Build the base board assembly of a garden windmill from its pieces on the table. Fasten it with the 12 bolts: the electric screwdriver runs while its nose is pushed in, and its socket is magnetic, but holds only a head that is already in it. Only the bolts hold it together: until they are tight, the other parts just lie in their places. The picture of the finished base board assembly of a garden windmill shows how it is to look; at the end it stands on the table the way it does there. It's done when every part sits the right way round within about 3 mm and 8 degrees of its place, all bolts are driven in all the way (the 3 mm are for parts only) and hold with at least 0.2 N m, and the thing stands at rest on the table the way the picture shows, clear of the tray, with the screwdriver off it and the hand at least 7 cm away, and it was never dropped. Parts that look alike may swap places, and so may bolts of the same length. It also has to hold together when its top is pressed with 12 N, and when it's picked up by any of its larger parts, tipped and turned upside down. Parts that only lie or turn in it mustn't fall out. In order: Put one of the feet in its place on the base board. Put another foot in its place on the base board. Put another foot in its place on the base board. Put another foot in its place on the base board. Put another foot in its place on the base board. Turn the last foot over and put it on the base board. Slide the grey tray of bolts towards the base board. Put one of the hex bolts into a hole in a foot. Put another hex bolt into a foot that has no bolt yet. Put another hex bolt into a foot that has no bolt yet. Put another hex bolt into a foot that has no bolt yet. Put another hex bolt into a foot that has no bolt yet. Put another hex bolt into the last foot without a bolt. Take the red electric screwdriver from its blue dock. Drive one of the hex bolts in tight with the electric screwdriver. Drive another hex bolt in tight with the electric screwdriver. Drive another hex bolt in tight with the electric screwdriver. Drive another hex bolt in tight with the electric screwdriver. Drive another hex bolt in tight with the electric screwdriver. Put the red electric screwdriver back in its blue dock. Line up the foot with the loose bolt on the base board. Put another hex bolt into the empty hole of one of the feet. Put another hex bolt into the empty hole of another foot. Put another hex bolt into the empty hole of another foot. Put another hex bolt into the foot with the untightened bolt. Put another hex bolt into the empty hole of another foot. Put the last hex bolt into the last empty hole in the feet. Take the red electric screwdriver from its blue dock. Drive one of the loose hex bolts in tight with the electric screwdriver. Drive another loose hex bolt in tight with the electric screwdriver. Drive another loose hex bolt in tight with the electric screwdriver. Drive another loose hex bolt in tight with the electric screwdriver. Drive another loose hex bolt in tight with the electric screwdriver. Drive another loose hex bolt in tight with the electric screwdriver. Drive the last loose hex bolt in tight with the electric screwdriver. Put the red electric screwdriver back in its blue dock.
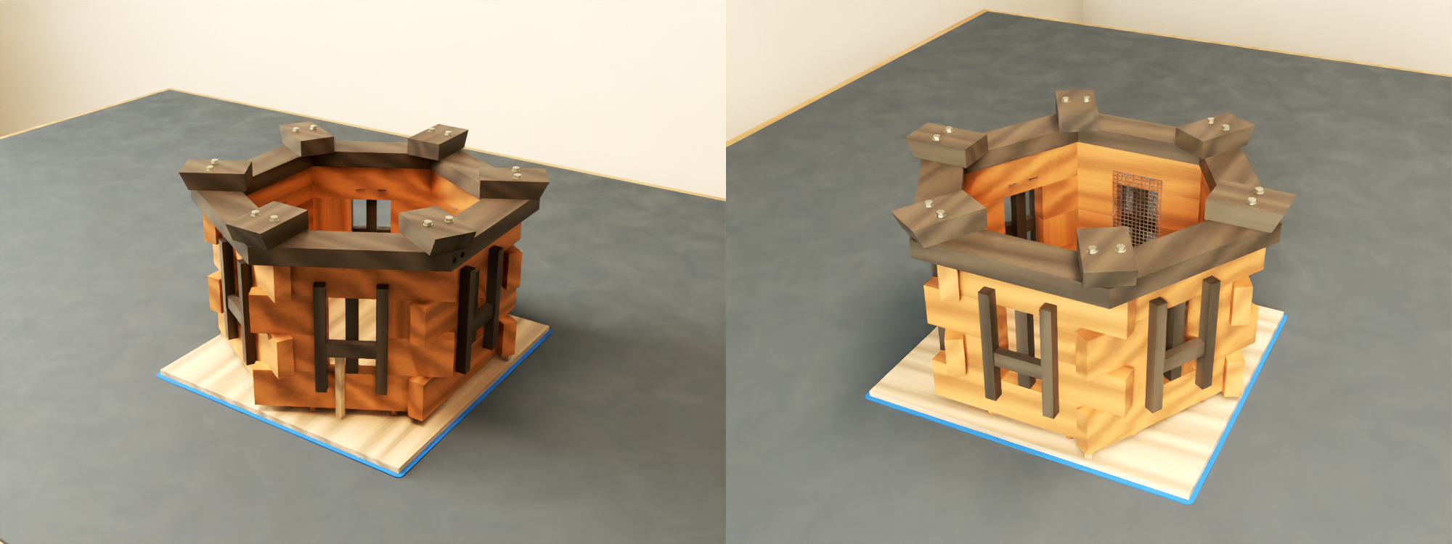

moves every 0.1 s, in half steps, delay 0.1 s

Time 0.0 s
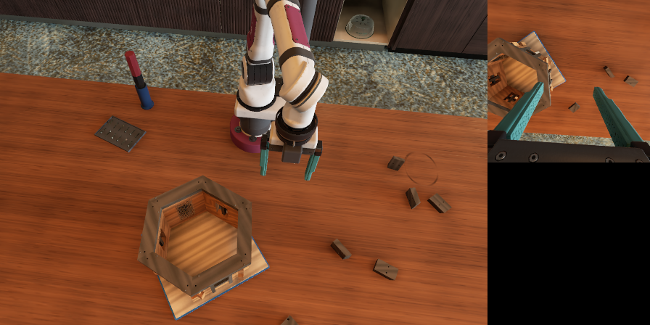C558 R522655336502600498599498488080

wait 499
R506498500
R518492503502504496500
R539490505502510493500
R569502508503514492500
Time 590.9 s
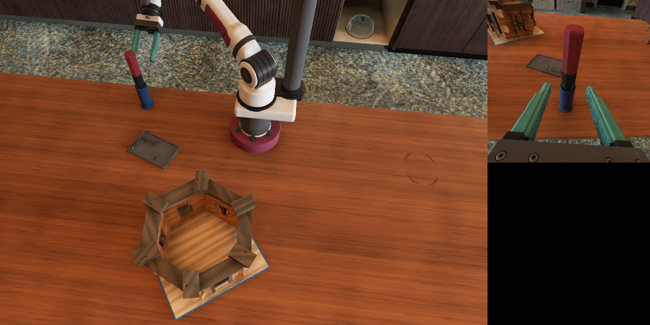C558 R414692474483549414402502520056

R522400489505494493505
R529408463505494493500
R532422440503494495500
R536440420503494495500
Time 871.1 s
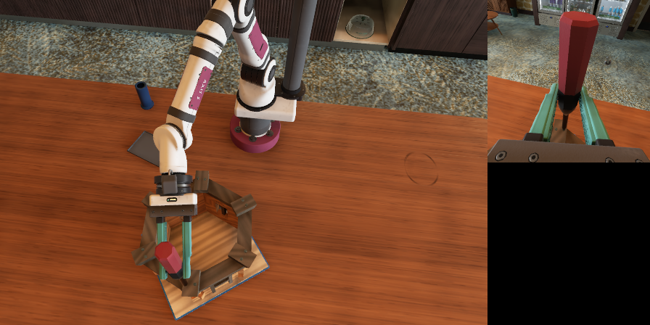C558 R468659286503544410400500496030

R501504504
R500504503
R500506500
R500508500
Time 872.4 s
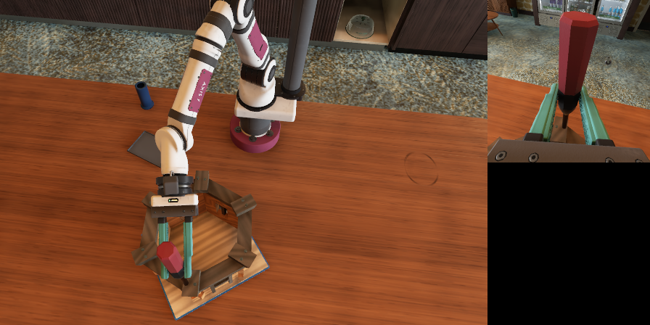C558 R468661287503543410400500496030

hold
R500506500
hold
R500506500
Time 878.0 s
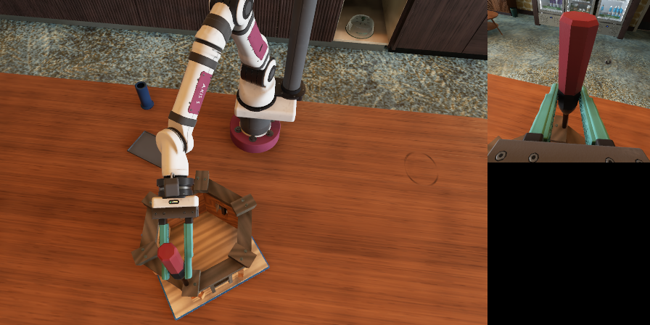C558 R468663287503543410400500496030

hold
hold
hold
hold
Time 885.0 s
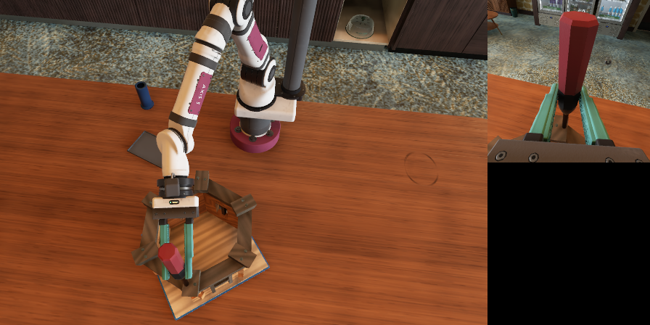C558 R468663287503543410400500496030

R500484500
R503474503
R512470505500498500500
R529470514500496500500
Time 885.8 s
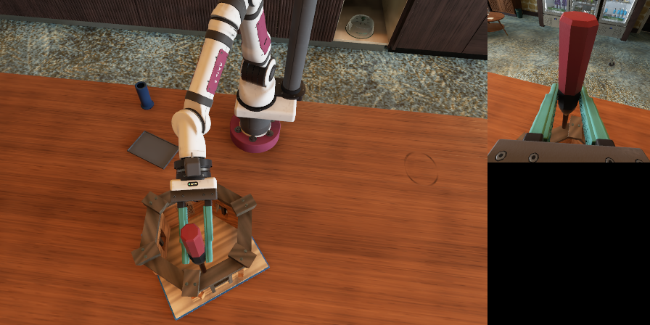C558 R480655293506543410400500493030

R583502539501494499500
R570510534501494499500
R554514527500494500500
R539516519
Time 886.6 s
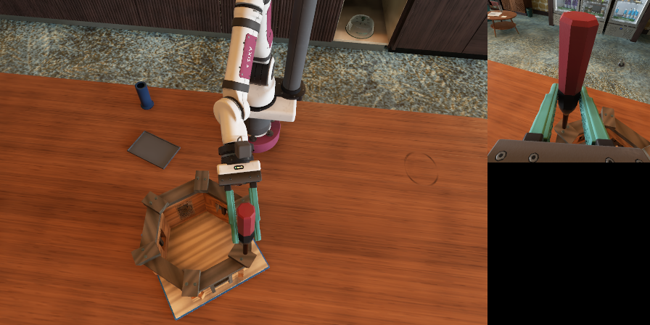C558 R500658303511544411401500488030

hold
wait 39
R500500503
R500500506
R500502506
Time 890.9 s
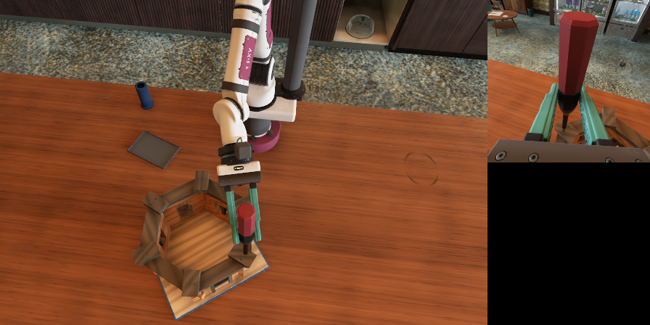C558 R500659303511544411401500487030

R500504506
R500504506
hold
R500504503
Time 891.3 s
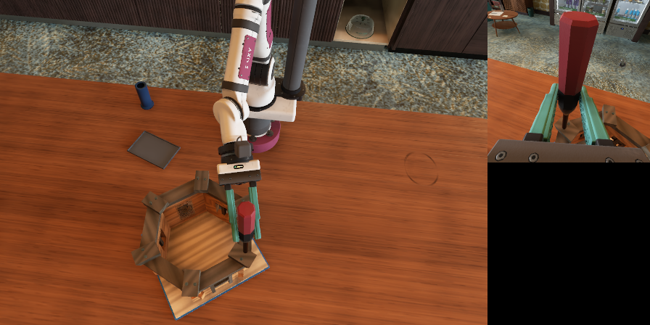C558 R500660304511544411401500487030

R500508500
R500510500
R500510500
R499510501
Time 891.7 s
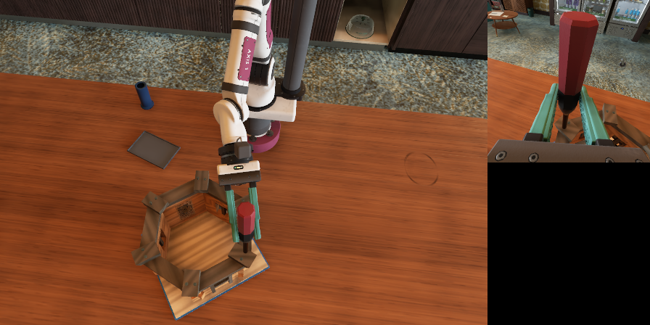C558 R500661304511544411401500487030

R500508500
R500508500
hold
hold
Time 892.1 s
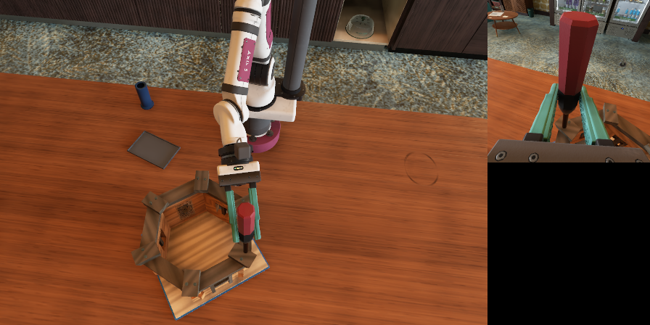C558 R500661304511544411401500488030

R500506500
hold
hold
hold
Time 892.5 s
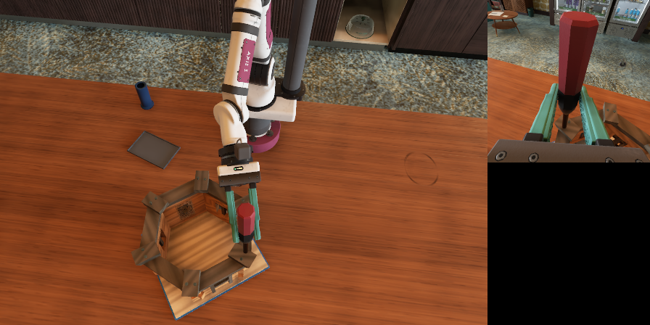C558 R500662304511544411401500488030

hold
hold
hold
hold
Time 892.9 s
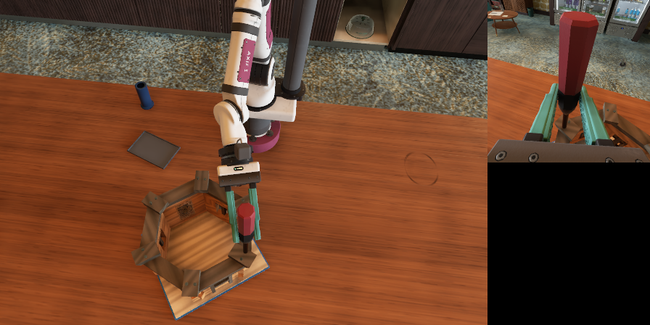C558 R500662304511544411401500487030

hold
hold
hold
hold
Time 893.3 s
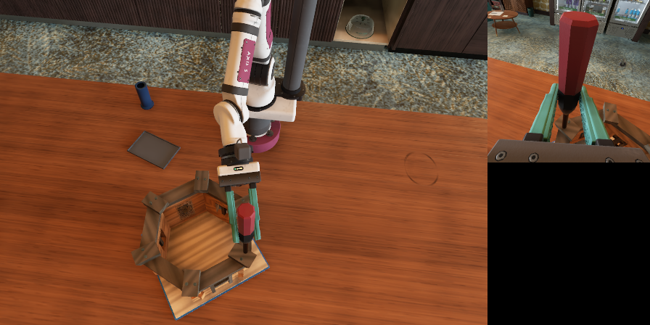C558 R500662304511544411401500487030

hold
hold
hold
hold
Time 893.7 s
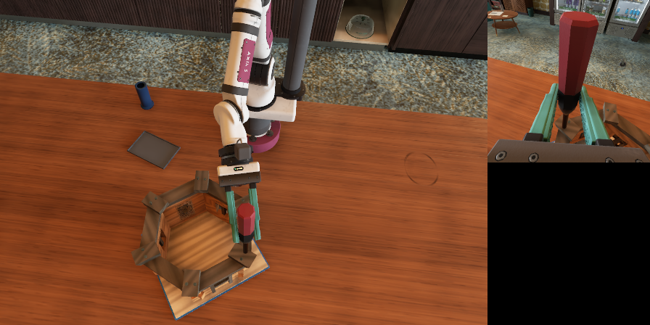C558 R500662304511544411401500487030

hold
hold
hold
hold
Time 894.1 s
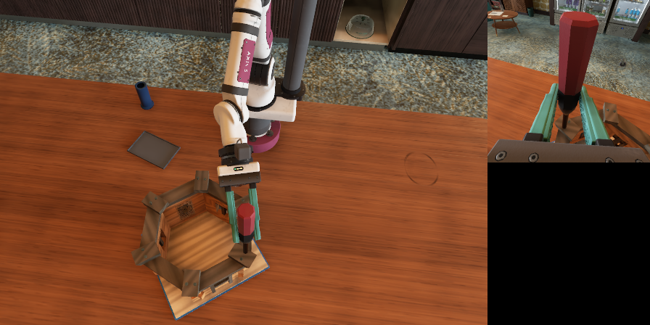C558 R500662304511544411401500487030

hold
hold
hold
hold
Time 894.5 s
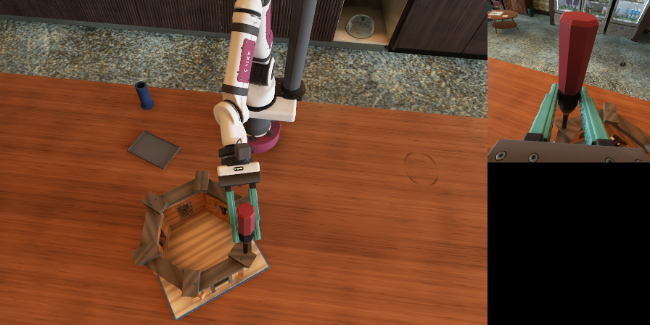C558 R500662304511544411401500487030

hold
hold
R500506500
hold
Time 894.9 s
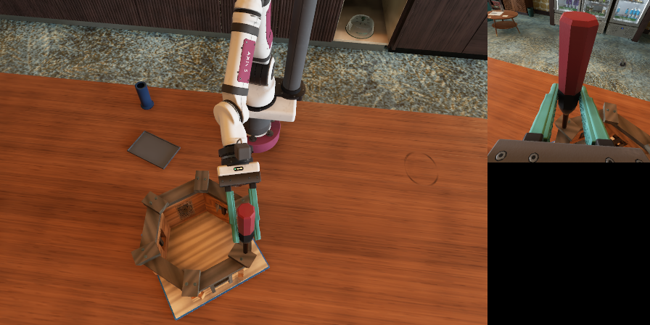C558 R500662304511544411401500487030

R500506500
R500506500
hold
R500506500
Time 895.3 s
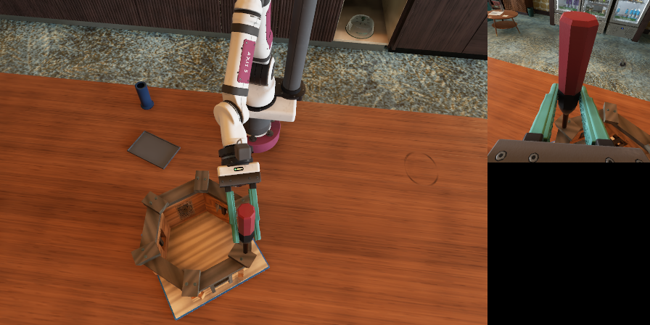C558 R500662304511544411401500487030

hold
R500506500
hold
hold
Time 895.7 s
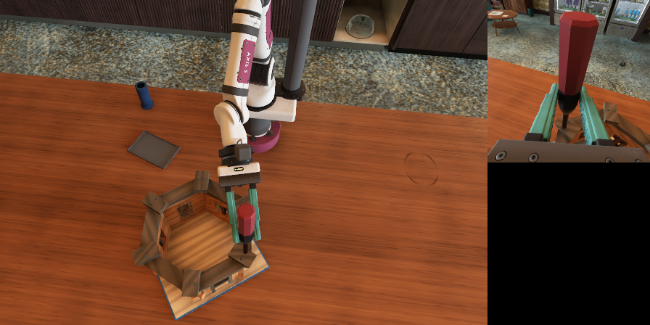C558 R500662304511544411401500487030

R500506500
hold
hold
hold
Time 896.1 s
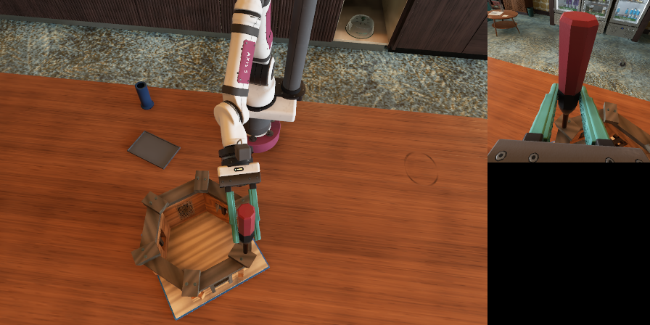C558 R500662304511544411401500487030

R500506500
hold
hold
R500506500
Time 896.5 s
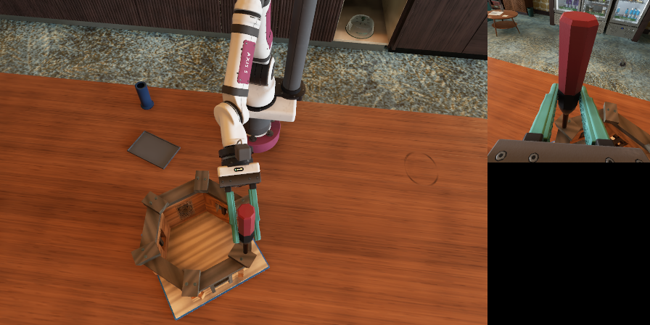C558 R500663304511544411401500488030

hold
hold
R500506500
hold
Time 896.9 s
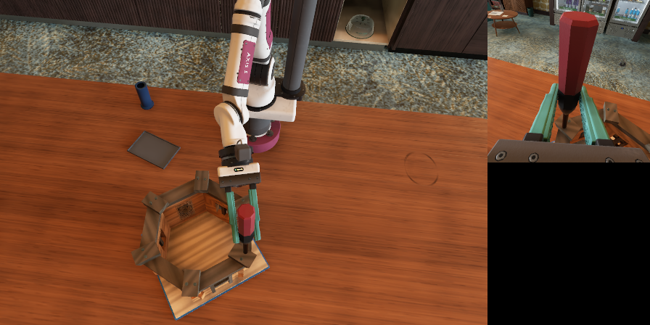C558 R500663304511544411401500488030

hold
R500506500
hold
hold
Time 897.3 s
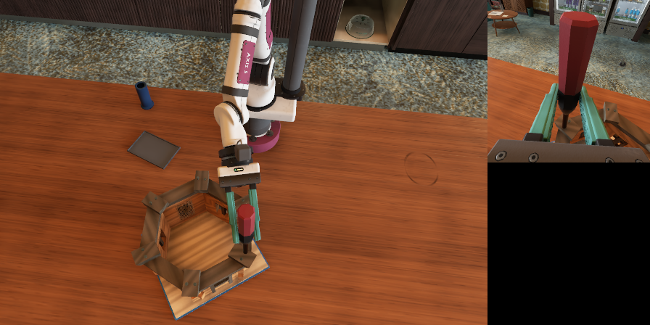C558 R500663304511544411401500488030

R500506500
hold
hold
R500506500
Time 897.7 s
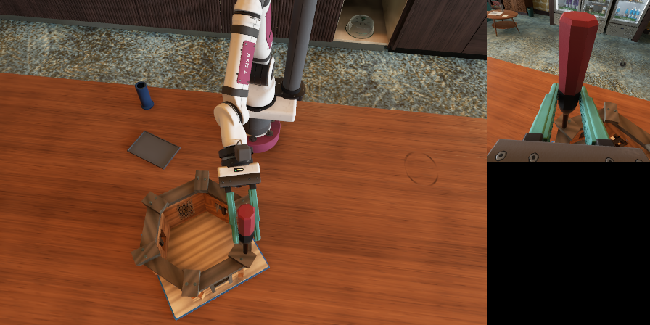C558 R500663304511544411401500487030

hold
R500508500
hold
hold
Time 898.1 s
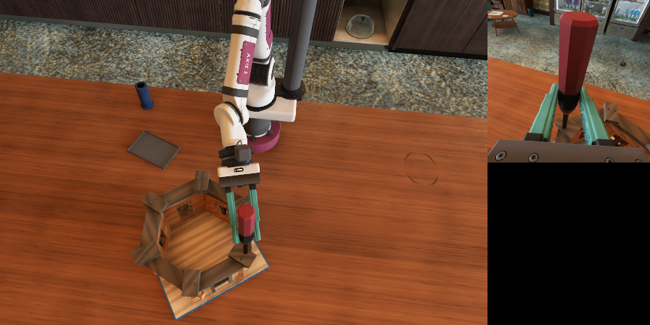C558 R500663304511544411401500487030

hold
hold
hold
R500506500
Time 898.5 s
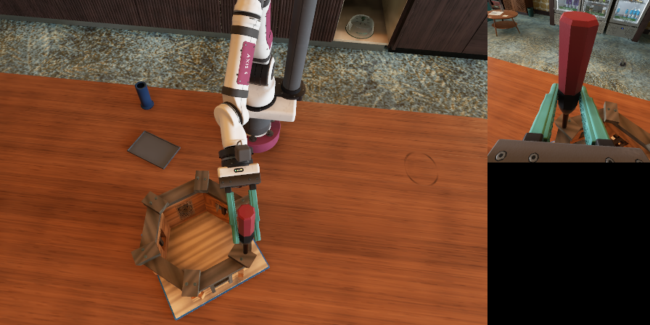C558 R500663304511544411401500487030

hold
hold
R500506500
hold
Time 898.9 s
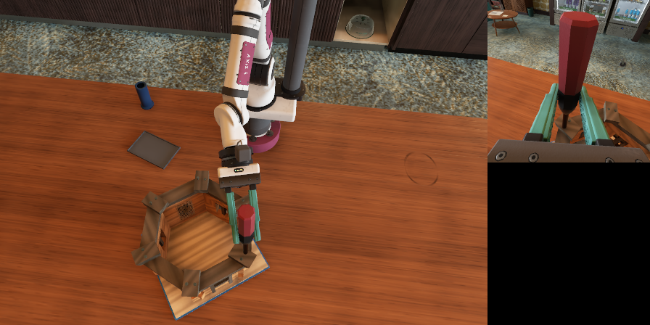C558 R500663304511544411401500487030

hold
R500506500
hold
R500508500
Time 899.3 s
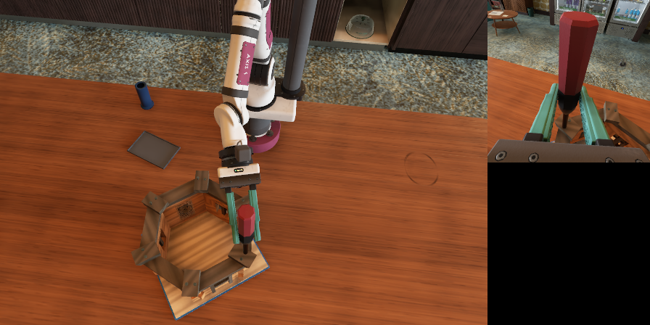C558 R500663304511544411401500487030

hold
hold
R500506500
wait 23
R500502500
R500492500
R500486500
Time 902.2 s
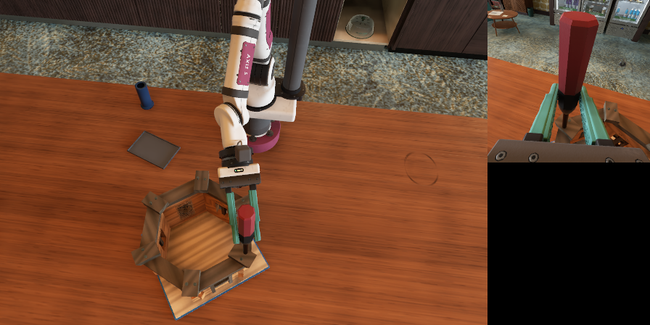C558 R500663304511544411401500487030

R500482500
R501472504500496500500
R503468513497488500500
R505470527497478500500
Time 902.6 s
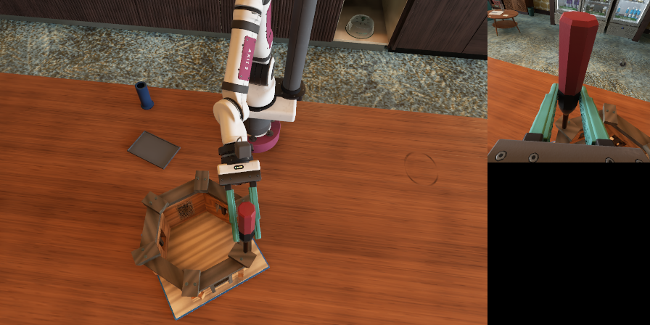C558 R500659305513544411401500485030

R506472546500468500500
R508480563503462500500
R509490570503462500500
R509498570500462500500
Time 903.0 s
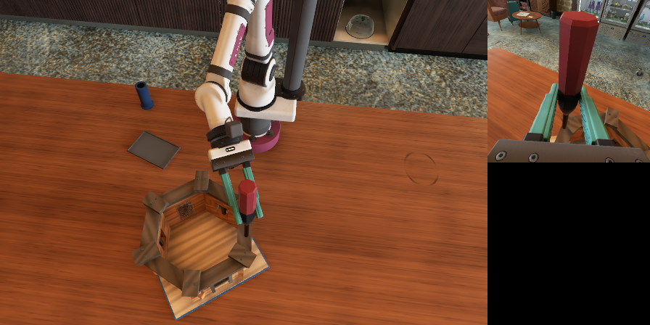C558 R502654315533544416407500463029

R509506567500462500500
R508514560501464499500
R507518547501470499500
R505518533501478499500
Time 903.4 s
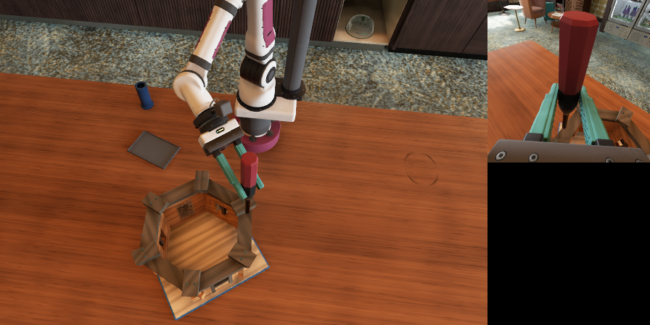C558 R503655327551544426418499443029

R503514519500484500500
R501508510500490500500
R501506504500494500500
R501504501
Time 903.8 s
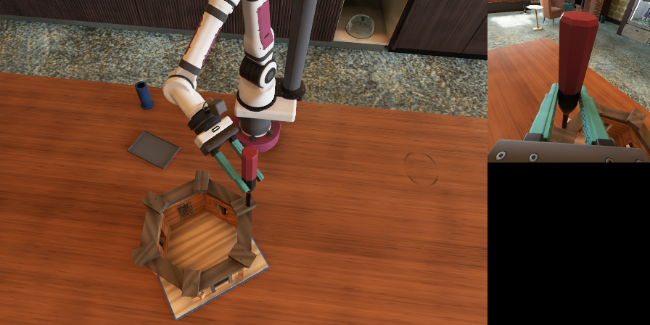C558 R504658332560544433425500434030

hold
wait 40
R499500501
R496500504
R494502505
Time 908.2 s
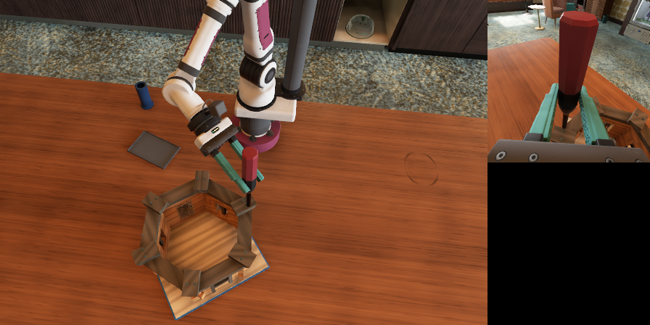C558 R504659332560544433426500433030

R495502507
R497504505
hold
R500504500
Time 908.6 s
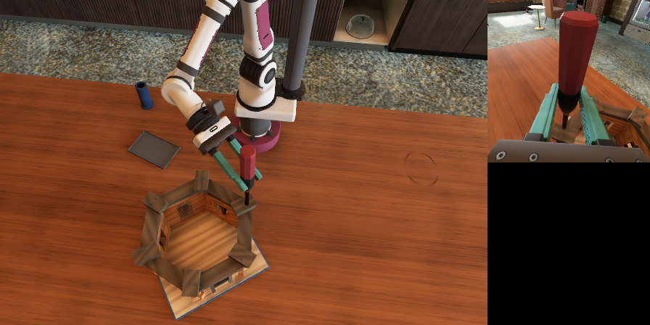C558 R503660333560544433426500433030

R500508500
R500508500
R499508499
R500506500
